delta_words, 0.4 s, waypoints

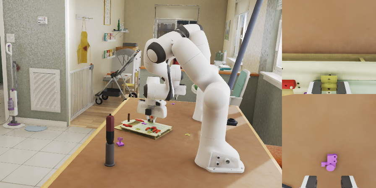R 301 535 2333, 0 100 -1, 95 0 -31, 33. L 88 547 1714, 0 100 0, 85 0 -53, 20. Camera 590, 1 22 98, 100 -4 0

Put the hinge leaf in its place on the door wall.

R right 0 L down 3 tipaway 0 close 20
